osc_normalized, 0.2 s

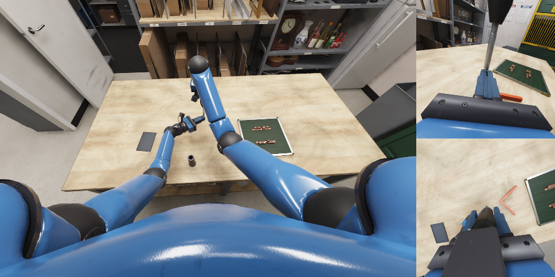R 682 -8 309, 33 -6 -94, -17 -99 0, 37. L 670 -1 137, 50 -86 -7, -86 -50 0, 2. Base. Camera 99 -4 829, 52 -3 -86, -6 -100 0

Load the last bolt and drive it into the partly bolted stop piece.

[-0.004, 0.010, -0.001, 0.000, 0.000, 0.000, 0.42, 0.003, 0.001, 0.002, -0.011, -0.009, 0.000, 1.00, 0.000, 0.000, 0.000]
